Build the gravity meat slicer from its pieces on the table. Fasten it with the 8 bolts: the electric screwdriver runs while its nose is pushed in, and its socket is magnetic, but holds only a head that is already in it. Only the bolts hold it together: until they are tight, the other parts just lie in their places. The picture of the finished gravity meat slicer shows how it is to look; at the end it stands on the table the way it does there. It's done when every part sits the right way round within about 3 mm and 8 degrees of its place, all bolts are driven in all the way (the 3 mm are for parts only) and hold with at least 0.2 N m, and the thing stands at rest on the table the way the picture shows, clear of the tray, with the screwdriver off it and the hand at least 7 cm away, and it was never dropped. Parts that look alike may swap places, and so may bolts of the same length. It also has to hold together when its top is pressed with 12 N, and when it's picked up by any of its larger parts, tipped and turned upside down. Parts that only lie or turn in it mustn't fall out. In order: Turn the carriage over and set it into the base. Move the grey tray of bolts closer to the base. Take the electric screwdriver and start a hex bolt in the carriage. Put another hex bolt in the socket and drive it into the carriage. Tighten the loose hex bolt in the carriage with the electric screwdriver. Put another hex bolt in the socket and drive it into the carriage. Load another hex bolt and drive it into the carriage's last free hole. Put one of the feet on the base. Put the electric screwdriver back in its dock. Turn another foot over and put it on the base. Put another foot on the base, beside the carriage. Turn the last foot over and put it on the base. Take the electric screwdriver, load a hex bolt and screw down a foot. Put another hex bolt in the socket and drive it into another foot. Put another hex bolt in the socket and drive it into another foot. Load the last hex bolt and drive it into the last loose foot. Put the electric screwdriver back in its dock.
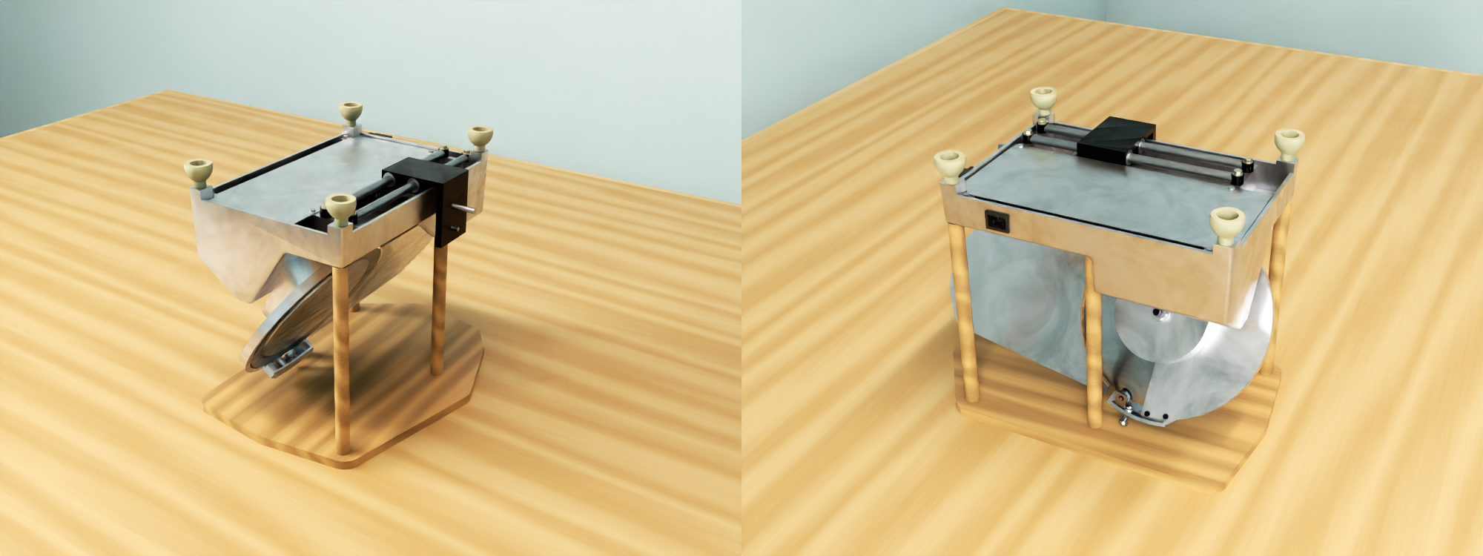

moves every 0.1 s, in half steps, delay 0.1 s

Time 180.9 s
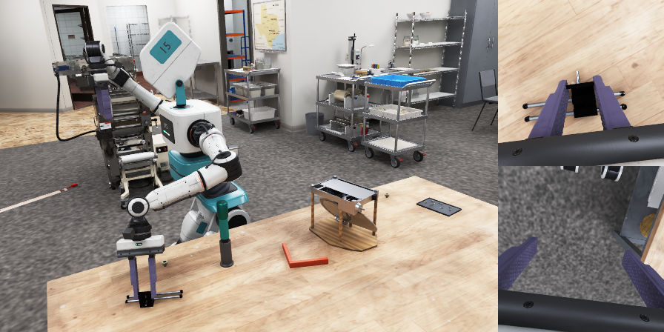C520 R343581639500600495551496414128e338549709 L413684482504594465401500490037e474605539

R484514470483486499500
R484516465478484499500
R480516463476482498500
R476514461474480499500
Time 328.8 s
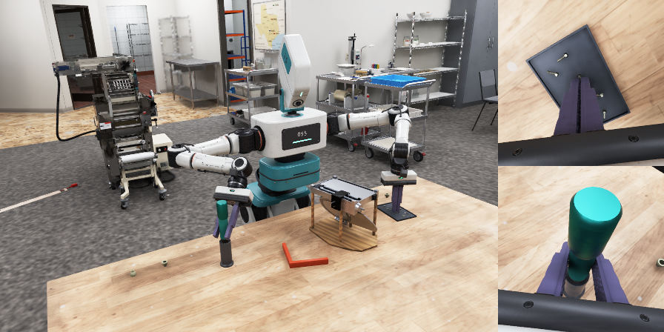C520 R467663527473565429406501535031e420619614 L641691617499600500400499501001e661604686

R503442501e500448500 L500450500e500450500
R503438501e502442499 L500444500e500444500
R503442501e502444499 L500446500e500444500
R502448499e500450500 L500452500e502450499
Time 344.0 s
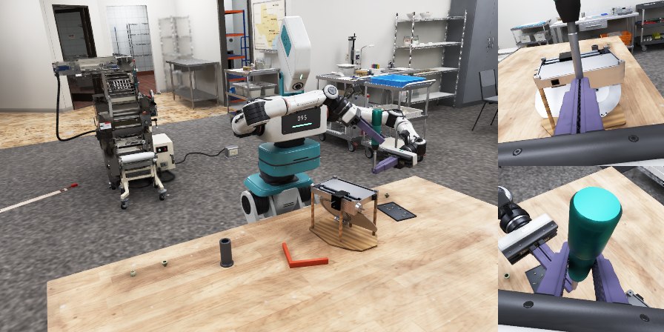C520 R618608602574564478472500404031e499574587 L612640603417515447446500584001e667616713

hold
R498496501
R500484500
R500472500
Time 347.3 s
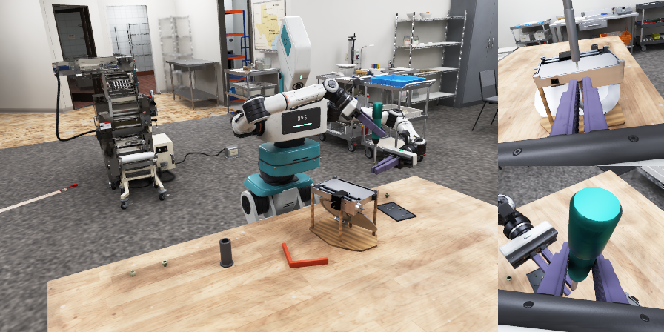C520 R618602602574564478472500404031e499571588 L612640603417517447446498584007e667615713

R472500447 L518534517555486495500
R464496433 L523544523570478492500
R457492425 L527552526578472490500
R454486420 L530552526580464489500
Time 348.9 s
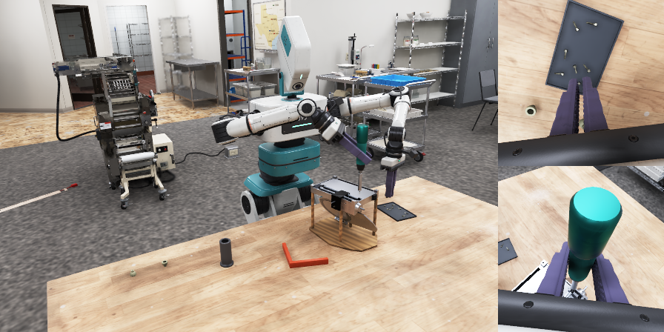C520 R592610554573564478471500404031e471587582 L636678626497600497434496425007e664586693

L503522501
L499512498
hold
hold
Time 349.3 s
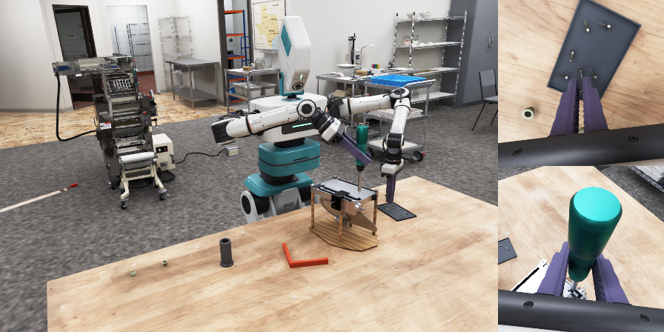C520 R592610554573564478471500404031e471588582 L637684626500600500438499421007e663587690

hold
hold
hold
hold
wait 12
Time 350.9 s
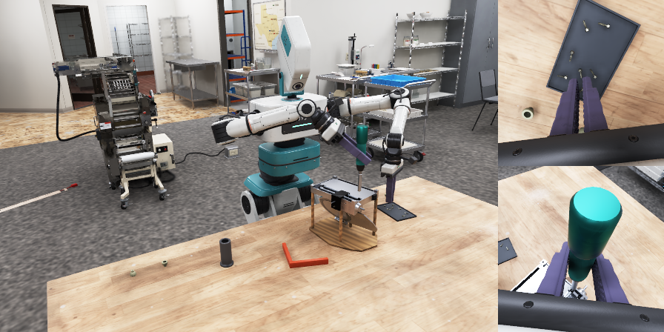C520 R592610554573564478471500404031e471588582 L637684626500600499438499421007e663587690

hold
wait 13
R501502502
R501506502
R499508503
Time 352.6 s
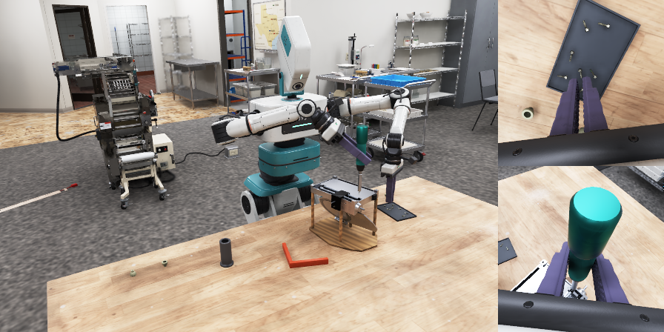C520 R592610554573564478471500404031e471588582 L637684626500600499438499421007e663587690

R498508501
R498508501
R500506500
R500504500
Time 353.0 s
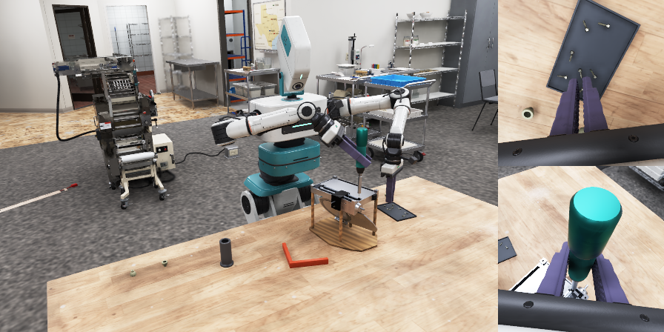C520 R592613554573564478471500404031e470589582 L637684626500600499438499421007e663587690

R500504500
R500504500
R500504500
R498504501
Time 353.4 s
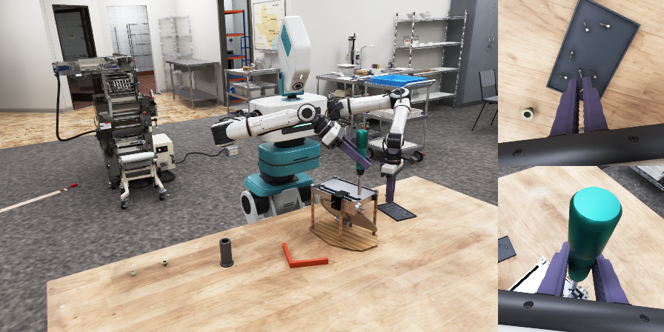C520 R592614554573564478471500404031e470589582 L637684626500600499438499421007e663587690

R498508501
R500498500
R500498500
hold
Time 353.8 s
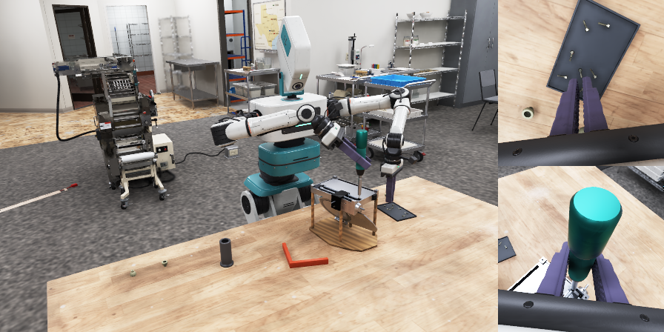C520 R592614554573564478471500404031e470589582 L637684626500600499438499421007e663587690

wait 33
R500496500
R501494502
R501492502
hold
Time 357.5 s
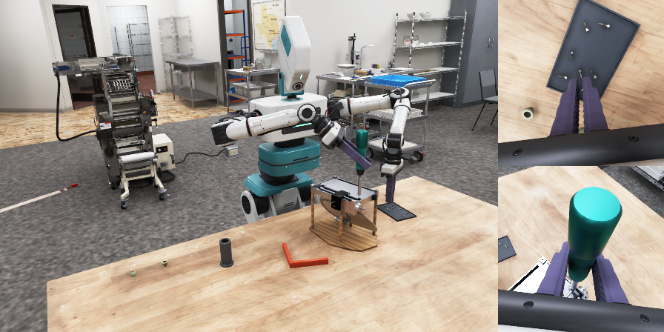C520 R592614554573564478471500404031e470589582 L637684626500600499438499421007e663587690

R498500501
R498504501
R500504500
R500502500
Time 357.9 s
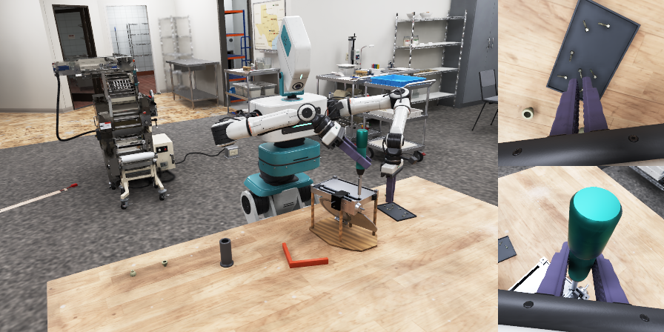C520 R592614554573564478471500404031e470589582 L637684626500600499438499421007e663587690

R499504498
R499506498
R499504498
R500504500
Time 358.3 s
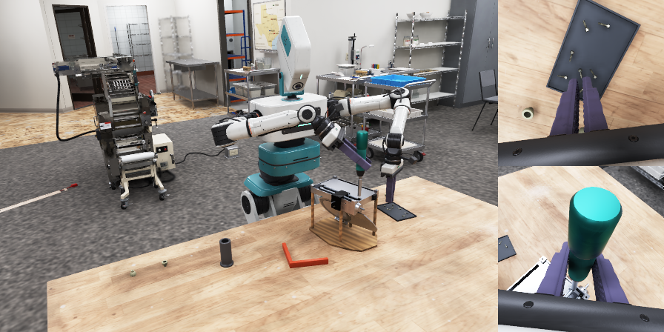C520 R592615554573564478471500404031e470590582 L637684626500600499438499421007e663587690

R500504500
R500504500
R498504501
hold
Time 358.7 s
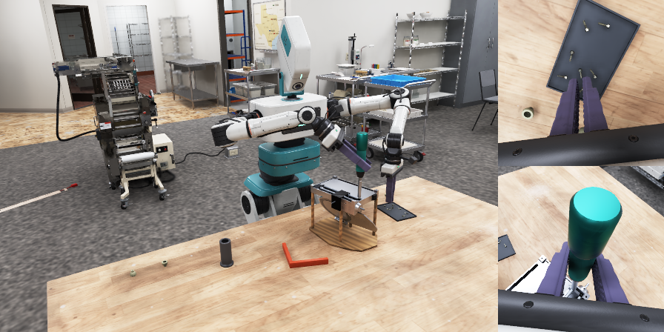C520 R592616554573564478471500404031e470590582 L637684626500600499438499421007e663587690

R500504500
R500498500
hold
hold
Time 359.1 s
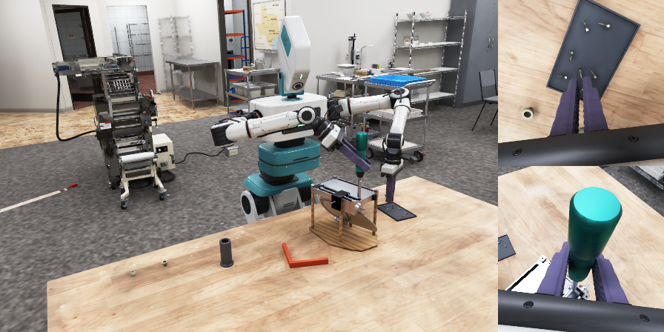C520 R592616554573564478471500404031e470590582 L637684626500600499438499421007e663587690

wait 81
R500500500
L500506500
R500502500 L500514500
R500504500 L501522502
R500506500 L501526502
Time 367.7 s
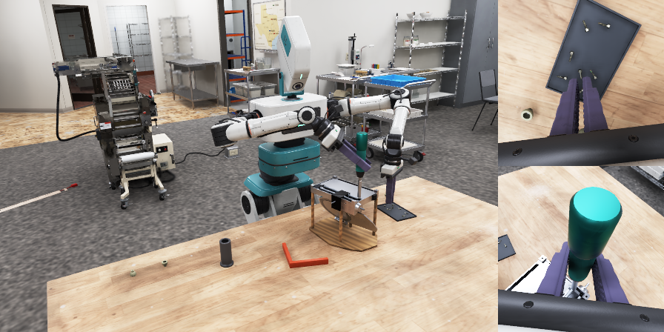C520 R592616554573564478471500404031e470590582 L637685626500600499438499421007e663588690

R500508500 L500522500
R500510500 L502518499
R500510500 L502512499
L502508499
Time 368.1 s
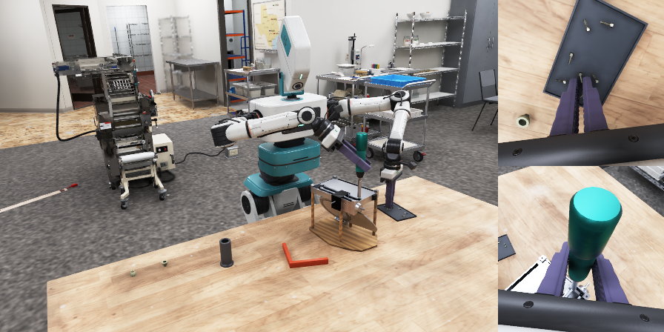C520 R592616554573564478471499404031e470591582 L637690627500600499438499421007e663590689

hold
L500502500
L500500500500502500493
hold
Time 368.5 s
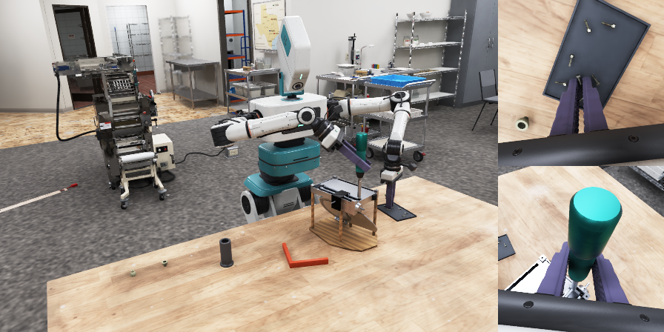C520 R592616554573564477471499404031e470591582 L637691627500600499438499421007e663591689

L500500500500500500500
hold
hold
hold
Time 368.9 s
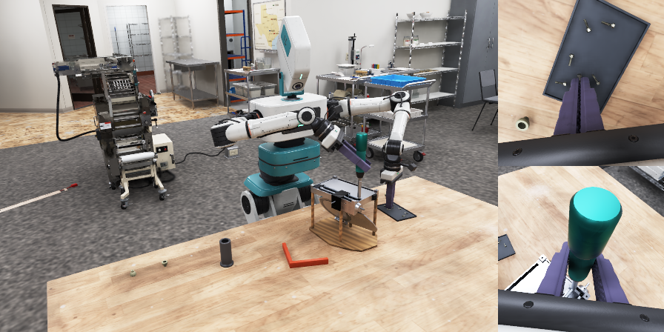C520 R592616554573564477471499404031e470591582 L637691627500600499438499422001e663591689

hold
R500510500
hold
hold
R502510499
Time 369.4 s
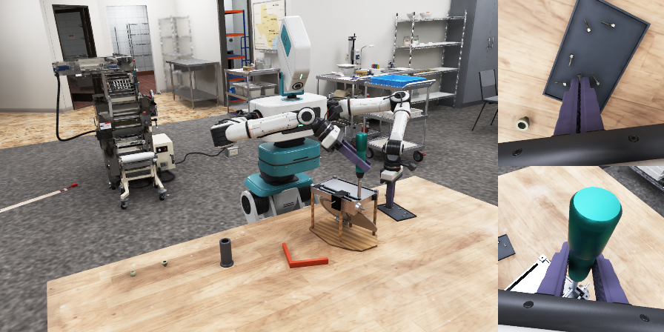C520 R592617554573564477471499404031e470591582 L637691627500600499438499422001e663591689

hold
hold
hold
hold
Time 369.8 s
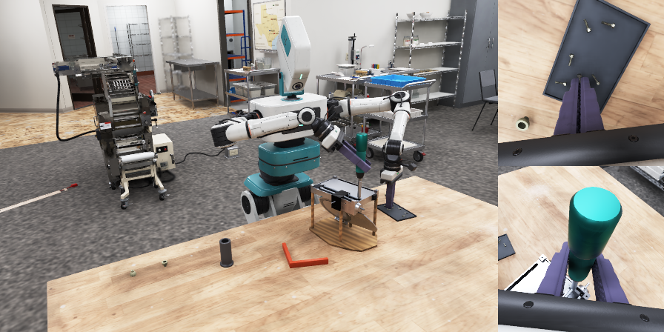C520 R592617554573564477471499404031e470591582 L637691627500600499438499422001e663591689

hold
hold
hold
hold
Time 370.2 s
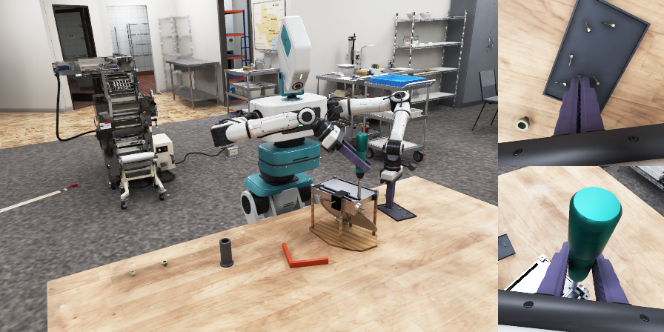C520 R592617554573564477471499404031e470591582 L637691627500600499438499422001e663591689

hold
hold
hold
hold
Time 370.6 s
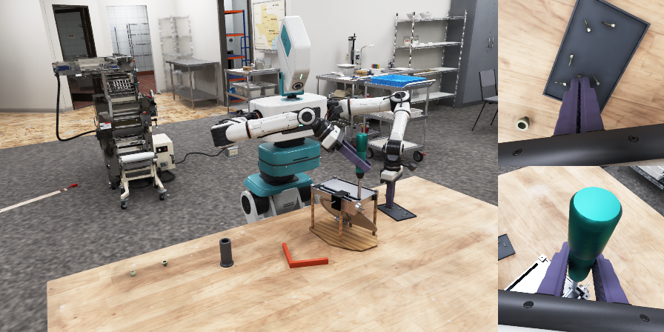C520 R592617554573564478471499404031e470591582 L637691627500600499438499422001e663591689

hold
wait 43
R500506500 L499496498
R500502500 L497492499
R500496500 L497478499
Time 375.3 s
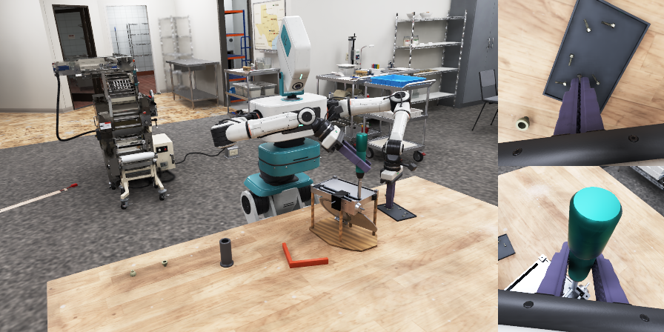C520 R592617554573564477471499404031e470591582 L637691627500600499438499422001e663591689

R500488500 L499464498498502501500
R500472500 L497450495497510507500
R503456505 L490440492493520511500
R509454518500500500500 L481440484484534519500
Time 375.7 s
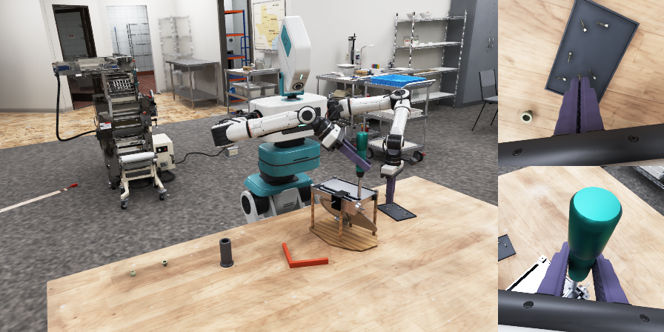C520 R592615554573564478471500404031e470590582 L637684626498600498435497424001e664588692

R517460532 L472446477474548527500
R529466552 L469450472465558531500
R540474569 L465452470456564531500e513526553
R544478581 L463454471450564530500
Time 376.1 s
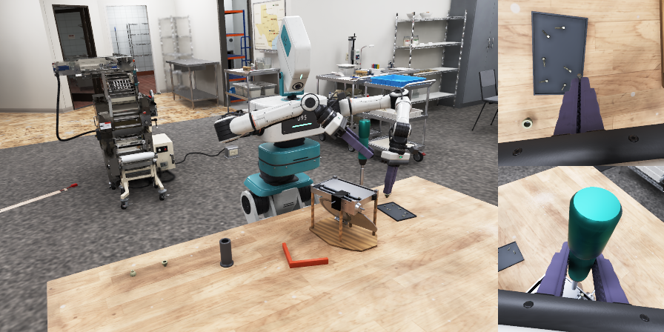C520 R596606561573565478471500404031e474585582 L631671621477596484417472452001e666590702

R546482584 L463454471444562527500
R545486585 L466452471436560522500
R545484585 L467448473433556520500
R545484585 L467448473429550518500
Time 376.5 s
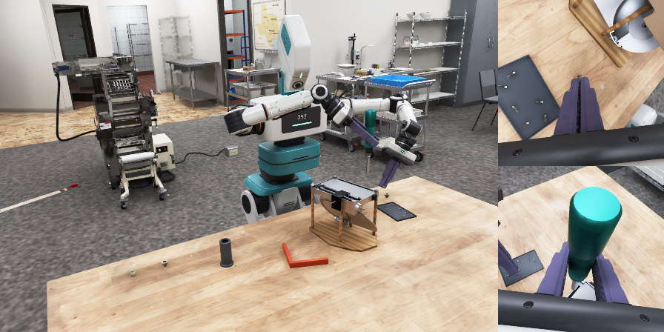C520 R606602579573564478471500404031e484578583 L624661615447577466416447511001e668597711

R545486582e556468520 L468446470425544515500
R541490571 L468444470422538510500e498540508
R532494556 L469444472419532509500
R519500535 L474450476425524508500
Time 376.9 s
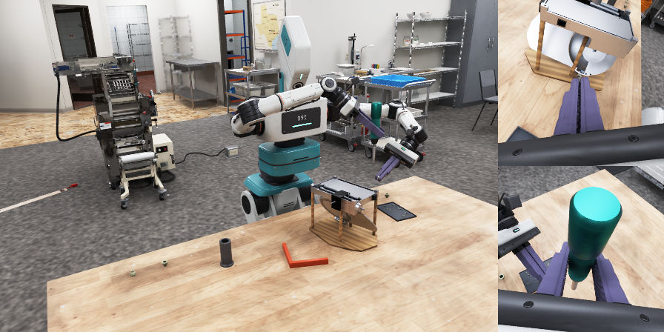C520 R615600595573564478471500404031e496572587 L617651609427551454432457559001e668606714

R509508518502498499500 L479460480436516506500
R504506507 L484470486453510503500
R500502500 L489482493471506502500
R500500500 L495492499485502502500
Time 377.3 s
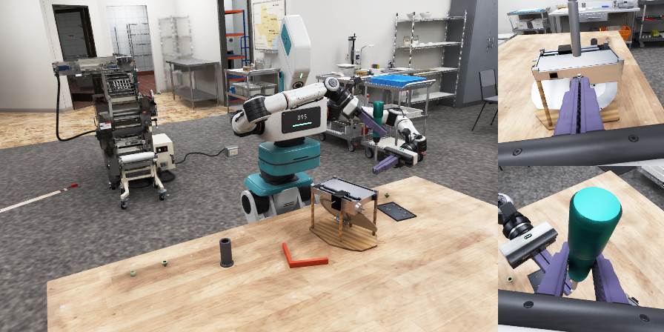C520 R619601602574564479472501404031e500571588 L612640603417519447446495584001e667615714

hold
hold
L500500500
hold
hold
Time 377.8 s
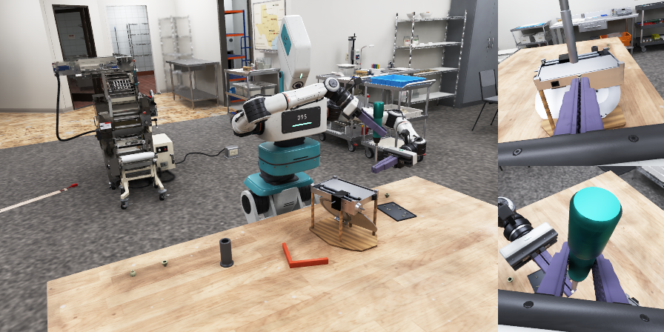C520 R619601602574564479472501404031e500571588 L611639603417515447446500584001e666616714

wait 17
R498500501
R497504502
R496508500
R496512500
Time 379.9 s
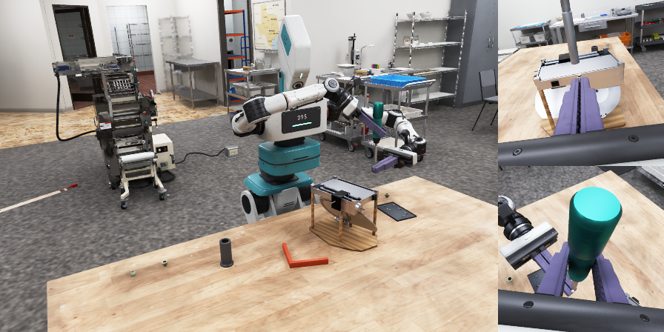C520 R618602602574564479472501404031e500571587 L611639603417515447446500584001e666616714

R497516502
R497514502
R498512501 L500498500
R498510501
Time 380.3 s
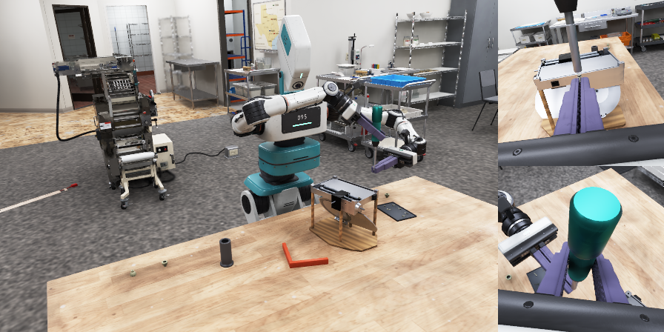C520 R618605602574564479472501404031e499573587 L611639603417515447446500584001e666616714

R498510501
R500510500
R500512500
R500512500
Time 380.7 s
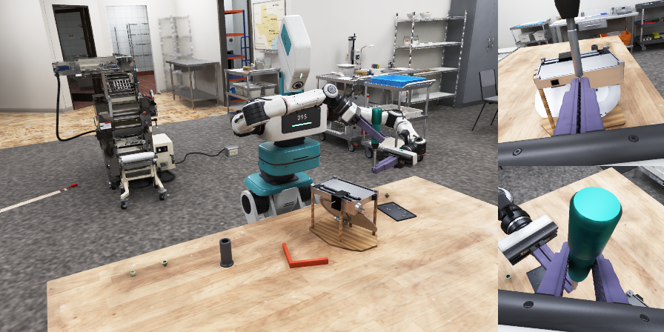C520 R618607602574564479472501404031e499574586 L612640603417516447446500584001e666616714

R500510500
hold
hold
hold
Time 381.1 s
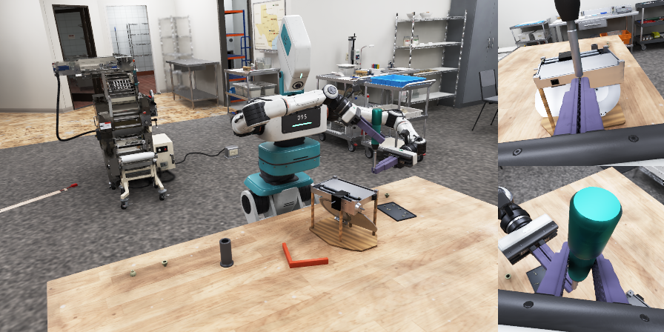C520 R618608602574564479472501404031e499574586 L612640603417516447446500584001e666616714

hold
R500504500
R499500498
R499498498
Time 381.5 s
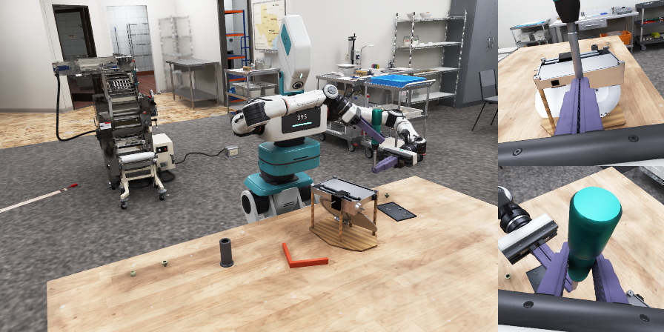C520 R618607602574564479472501404031e499574586 L612639603417516447446500584001e666616714

R500496500
R500498500498502501500
hold
hold
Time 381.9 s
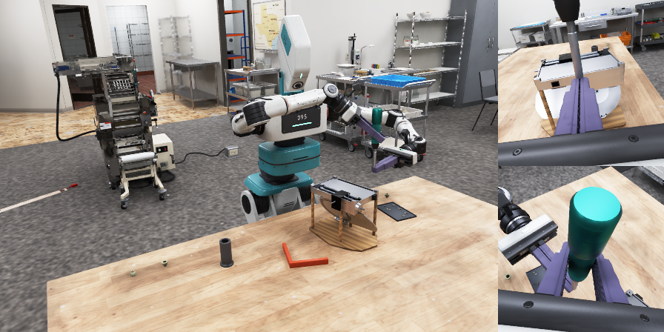C520 R618607602574564478471501404031e499574586 L611639603417515447446500584001e666616714

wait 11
L500502500500500500514
L500502500500500500508
hold
L499500503
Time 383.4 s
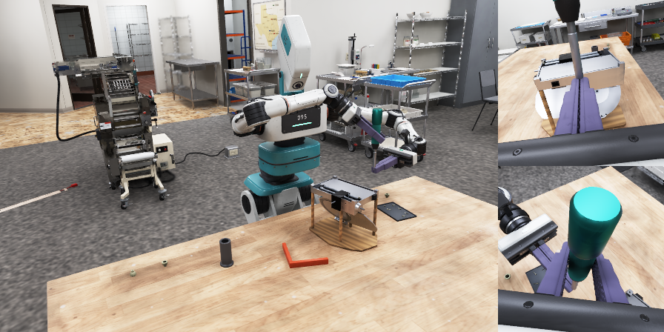C520 R618607602573564478471501404031e500574586 L611639603417515447446500584001e666616713

hold
hold
R498490501
R499480503
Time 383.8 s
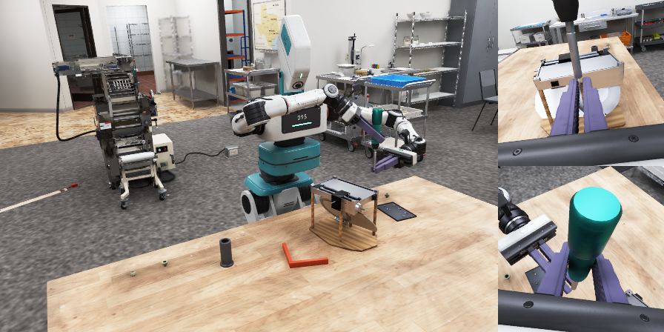C520 R618607602573564478471500404031e500574586 L611639603417515447446500584007e666616714

R500470500
R500468500
R500474500
hold
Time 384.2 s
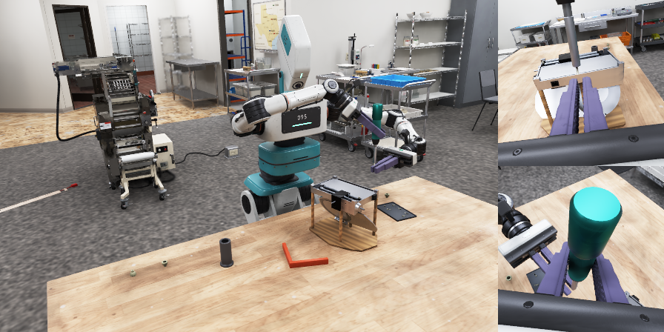C520 R618602602573564478471500404031e500572587 L611639603417515447446500584007e666616714

hold
hold
hold
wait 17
R496498500 L501504502503500498500
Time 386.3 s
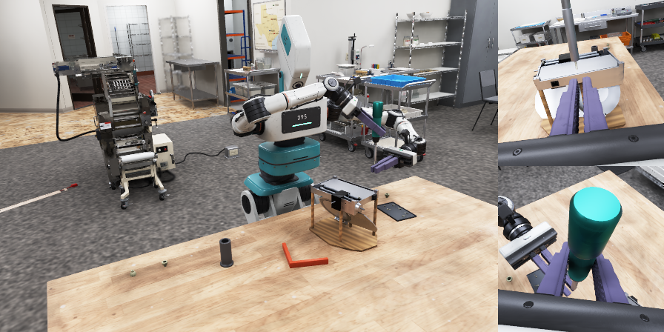C520 R618601602573564478471500404031e500571588 L611639603417515447446500584007e666616714

R486498497 L503512505510500494500
R471500492 L508524514525498487500
R454502486 L517542525544492480500
R435502481e434508491 L525554534558486472505
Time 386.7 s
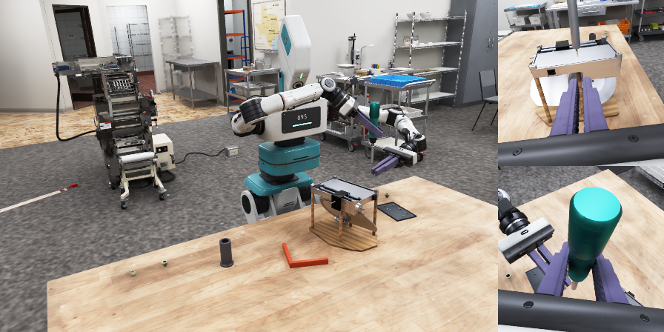C520 R614601601574564478471500404031e497572587 L613643605419528449445492583007e667614714

R421498478 L531564540565480465500e505444501
R415492476 L534570545570474462500
R413486473 L539570549570468457500
R413486473 L543570551566464455500
